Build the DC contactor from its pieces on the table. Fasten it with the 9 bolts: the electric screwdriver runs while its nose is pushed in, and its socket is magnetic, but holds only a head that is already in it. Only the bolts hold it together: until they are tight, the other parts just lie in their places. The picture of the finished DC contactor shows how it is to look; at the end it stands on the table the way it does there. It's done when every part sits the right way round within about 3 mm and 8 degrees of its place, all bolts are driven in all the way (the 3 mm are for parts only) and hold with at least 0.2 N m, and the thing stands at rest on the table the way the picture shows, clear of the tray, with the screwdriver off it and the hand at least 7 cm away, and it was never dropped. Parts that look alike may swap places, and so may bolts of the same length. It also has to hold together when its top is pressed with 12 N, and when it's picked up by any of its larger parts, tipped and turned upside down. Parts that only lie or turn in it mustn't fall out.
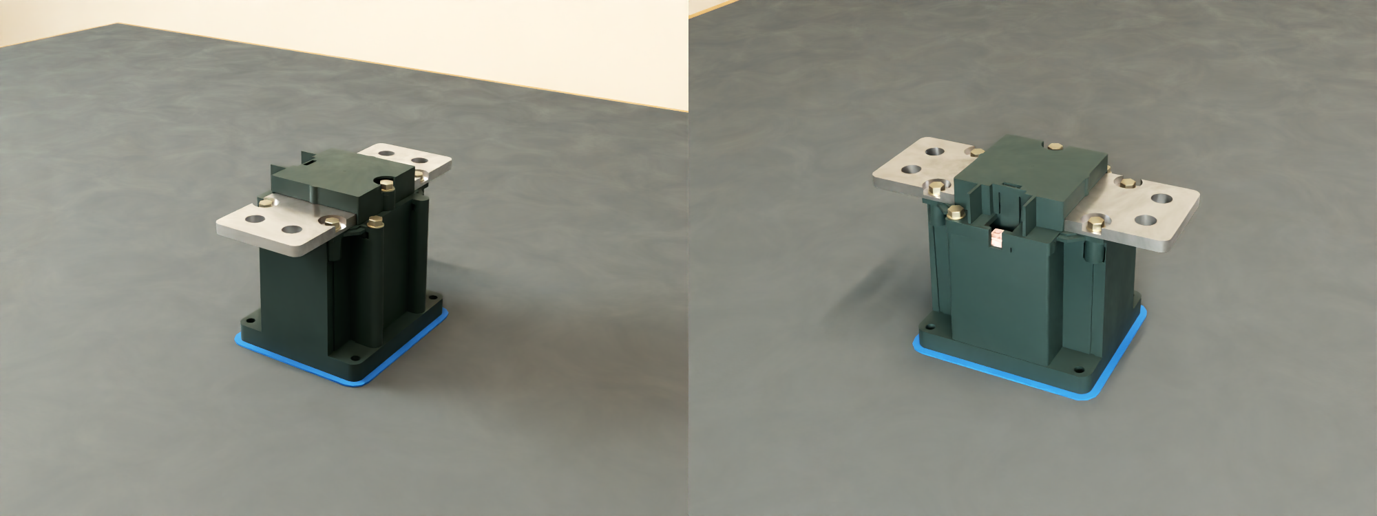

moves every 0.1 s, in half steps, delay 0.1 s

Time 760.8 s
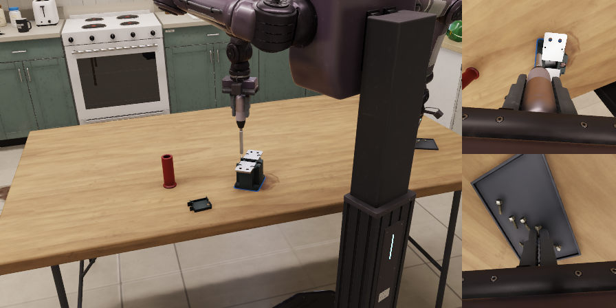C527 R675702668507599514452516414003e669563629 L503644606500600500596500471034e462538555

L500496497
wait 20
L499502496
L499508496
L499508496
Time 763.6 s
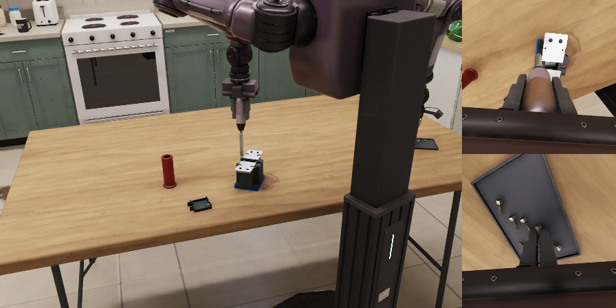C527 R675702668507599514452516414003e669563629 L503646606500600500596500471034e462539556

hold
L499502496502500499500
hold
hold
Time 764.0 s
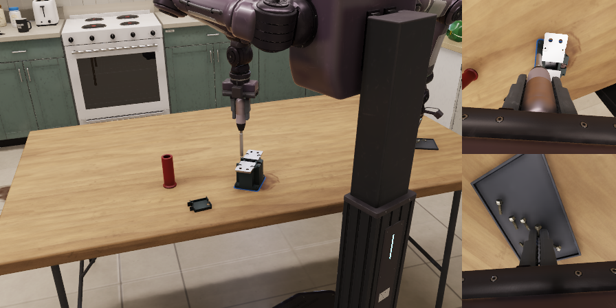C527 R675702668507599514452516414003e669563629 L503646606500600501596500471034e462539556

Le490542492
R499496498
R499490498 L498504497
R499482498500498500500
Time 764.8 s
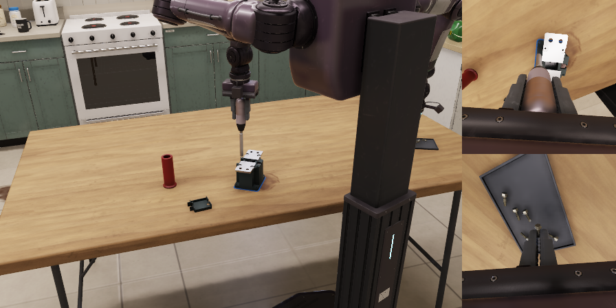C527 R673696667505599514457515411003e673559626 L503646606500600500596500471034e460544554

R441470478498450511500
R428478474499438516500 L498504497
R422484472500430517500
R418488470504426519500
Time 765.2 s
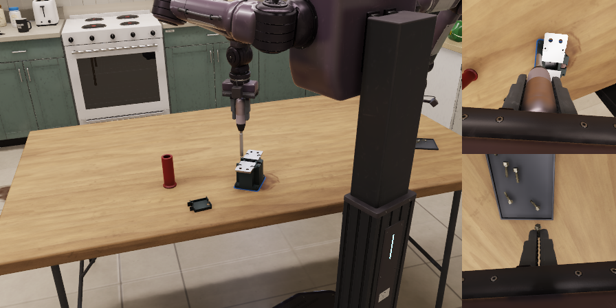C527 R659690663490599512495511401003e676554622 L503646606500600500596500471034e460544554

R415488469508426521500e504504495 L500506497
R415488469512426524500
R415490472516428523500
R416492471519428523500
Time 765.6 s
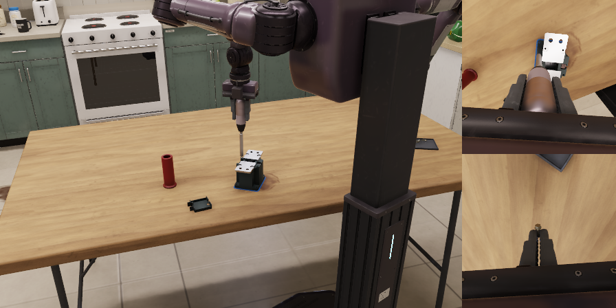C527 R640688657469595507547522414003e677554620 L503646606500600500596500471034e460545554

R415490469523430526500
R415488469526432526500
R415486472528434527500
R416482474534434528500
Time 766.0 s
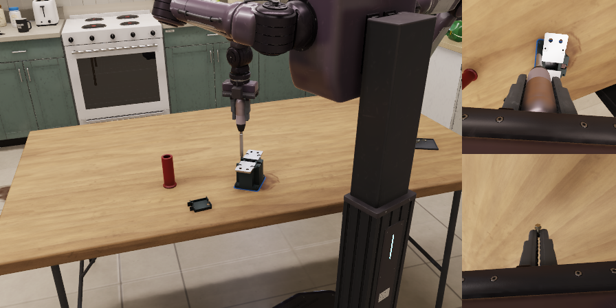C527 R621686651449586501577546455003e675556623 L503647606500600500596500471034e460545554

R416480471538436530500
R415482469539440531500e480518521 L499506496
R418484470542444532500
R419486471546446531500 L499504498
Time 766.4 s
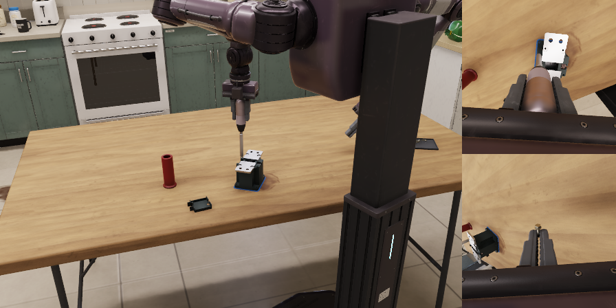C527 R602682645431573495572569510003e673559626 L503647606500600501596500471034e460545554

R415488472547448533500e469534529
R414486475550450533500 L500504497
R416484478553454534500
R419486468554458535500
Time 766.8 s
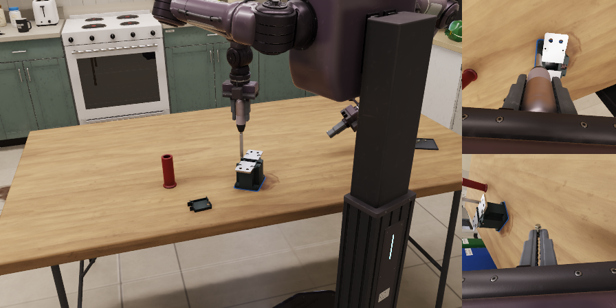C527 R583679640418557490541569560003e666566632 L503647606500600500596500471034e460545555

R419486468555462537500
R419484468558466538500
R419482468560468536500
R422484469556472534500
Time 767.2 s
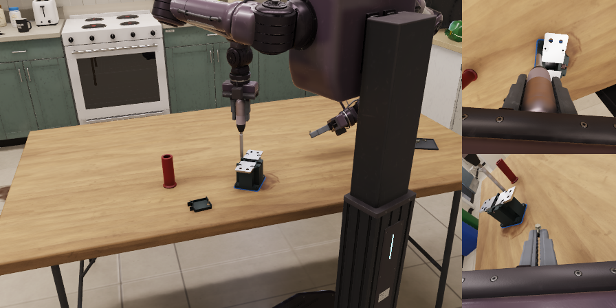C527 R565676634408538486502541591003e657576636 L503647606500600500596500471034e460545555

R426486474548480530500
R432490479537486525500
R446492482525490519500
R462496485514494510500
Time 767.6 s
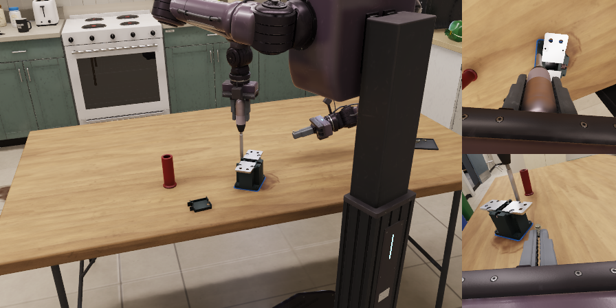C527 R549674629404523482483506598003e647586638 L503647606500600500596500471034e460545555

R477500492507498503500 L500504497
R488500496
hold
hold
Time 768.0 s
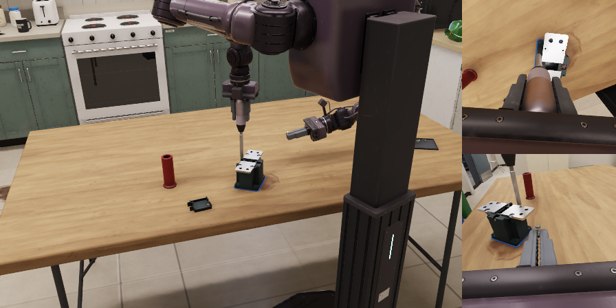C527 R544674628404521481481501598003e644589638 L503647606500600500596500471034e460545555

R500498497
L499506496
hold
hold
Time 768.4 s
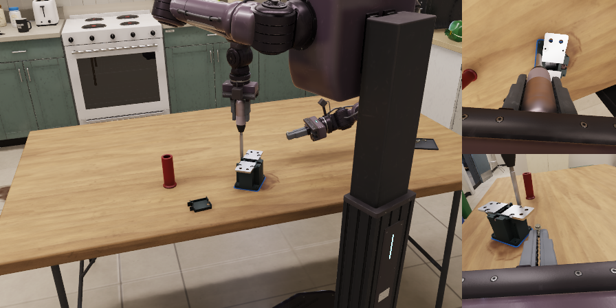C527 R545674628404521481481501598003e644589638 L503647606500600501596500471034e460545555

hold
hold
hold
hold
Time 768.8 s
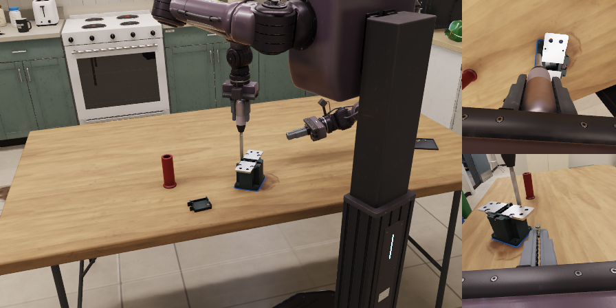C527 R545674628404521481481501598003e644589638 L503647606500600501596500471034e460545554

L499506498
hold
L500504497
hold
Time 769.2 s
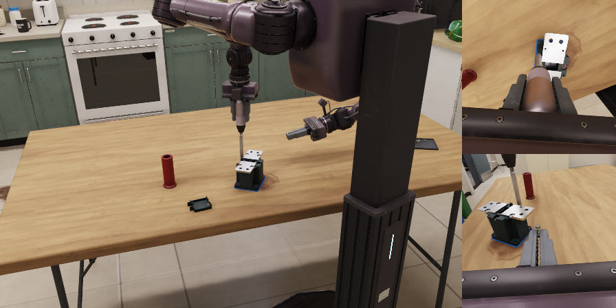C527 R545674628404521481481501598003e644589638 L503647606500600500596500471034e460545555

hold
hold
hold
hold
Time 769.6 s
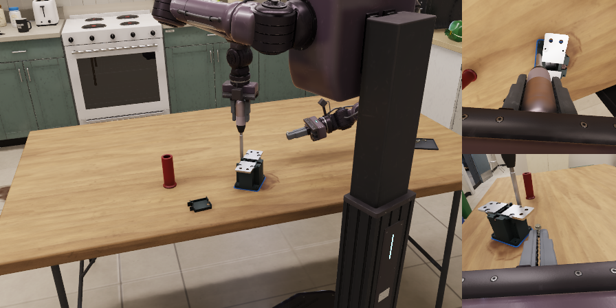C527 R545674628404521481481501598003e644589638 L503648606500600500596500471034e460545555

L499504496
hold
hold
hold
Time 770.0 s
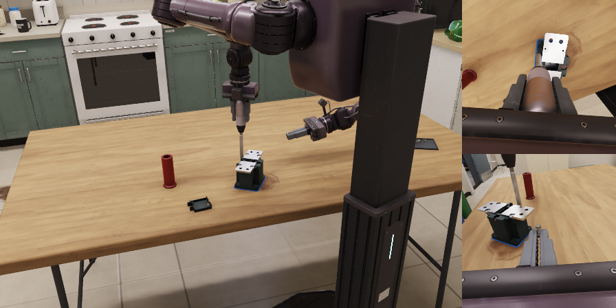C527 R545674628404521481481501598003e644589638 L503648606500600501596500471034e460545555

L500504497
hold
hold
hold
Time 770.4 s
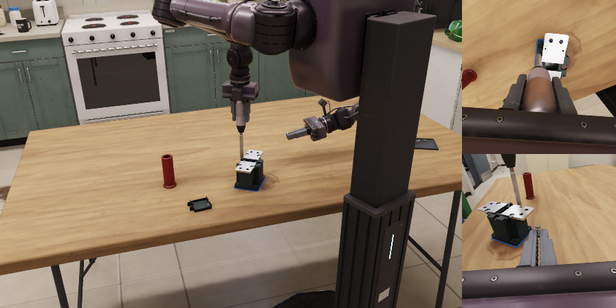C527 R545674628404521481481501598003e644589638 L503648606500600500596500471034e460546555

L500506497
hold
L500504497
hold
